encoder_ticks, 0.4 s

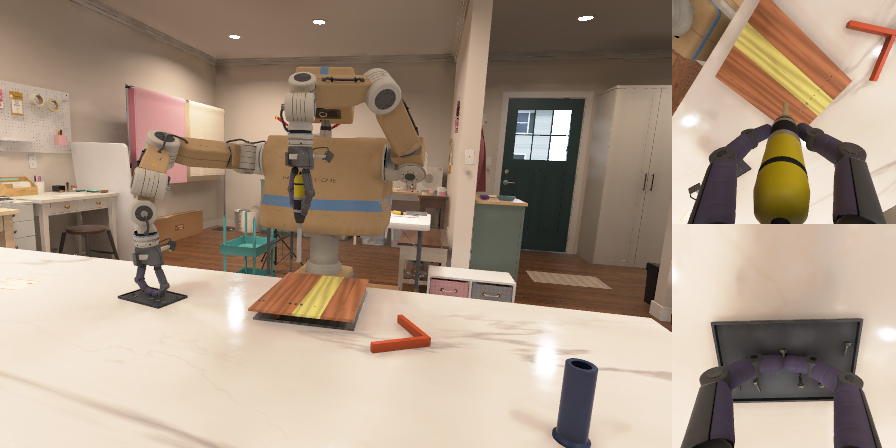R joints 100 33 -125 76 -64 18 58, 436 -347 -1, -9 2 -100, 26 97 0, 0, tips 0 -8 128, 0 7 128. L joints 137 -11 -119 70 -71 55 33, 397 43 260, -4 1 -100, 71 71 -2, 25, tips 0 21 145, 0 -20 146. Torso joints 419. Base. Camera 1320 360 378, -96 -24 -16, -24 97 4
3191,2427,622,2910,1318,2255,2707,0,0,-8,128,0,7,128,3603,1922,692,2845,1238,2674,2426,25,0,21,145,0,-20,146,419,0,0,2048

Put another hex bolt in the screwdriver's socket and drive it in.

3187,2427,621,2908,1321,2254,2705,0,0,-5,127,0,2,126,3605,1921,690,2843,1238,2677,2424,10,0,-1,135,0,13,130,419,0,0,2048
